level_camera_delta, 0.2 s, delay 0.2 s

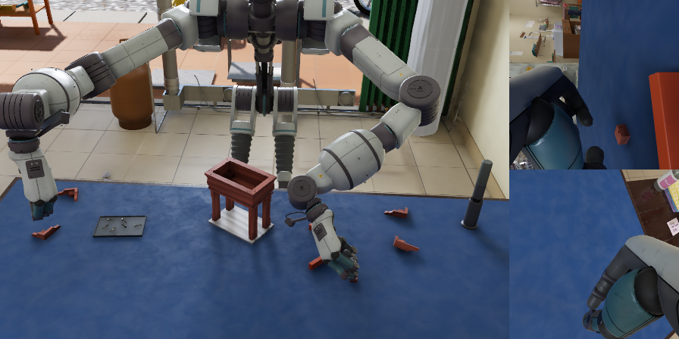R -515 771 1003, -34 89 30, 43 43 -80, 0, tips 21 46 153, 25 71 155, 8 55 93. L 278 996 1030, 78 61 -15, 12 8 99, 18, tips 24 -31 133, 25 -85 135, 8 -55 93. Base. Camera 1803, 0 55 83, 100 0 0

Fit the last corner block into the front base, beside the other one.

R500500500500500500501t500501500i500500500m500499501 L501521500501499500501t500500500i500500500m500500500 B500500500
